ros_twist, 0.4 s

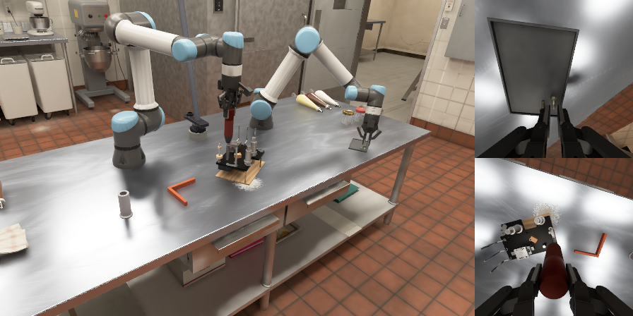R 450 -130 317, -1 -1 -100, 26 -97 1, 37. L 620 675 44, 14 -24 -96, 85 53 -1, 11. Camera 1461 -911 775, -68 56 -46, 62 79 4

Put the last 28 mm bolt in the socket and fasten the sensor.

right_twist: {linear: {x: 0.000, y: -0.002, z: 0.020}, angular: {x: 0.00, y: 0.00, z: 0.00}}
right_gripper: {position: 0.000}
left_twist: {linear: {x: 0.000, y: -0.002, z: -0.018}, angular: {x: 0.00, y: 0.00, z: 0.00}}
left_gripper: {position: 0.011}
